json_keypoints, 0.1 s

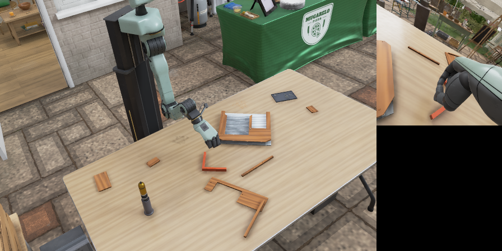R 552 -203 94, 10 14 -99, 91 -41 4, 0, tips 22 48 128, 25 64 131, 8 52 86, -14 49 77. Base. Camera 1238 -1365 1331, -46 63 -63, 85 52 -10
{"arm": {"points": [540.0, -219.4, 212.7, 543.1, -199.0, 94.0, 561.2, -207.3, 94.7], "thumb": [22.3, 48.1, 128.2], "index": [25.0, 63.9, 130.6], "middle": [8.2, 52.1, 86.0], "ring": [-13.5, 48.7, 76.5]}, "base": [0.0, 0.0, 0.000]}

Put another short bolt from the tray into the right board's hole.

{"arm": {"points": [515.7, -262.5, 212.7, 518.2, -242.6, 94.0, 536.2, -251.2, 94.6], "thumb": [22.3, 48.3, 128.1], "index": [24.5, 63.0, 130.6], "middle": [8.1, 52.3, 85.9], "ring": [-13.5, 48.7, 75.9]}}
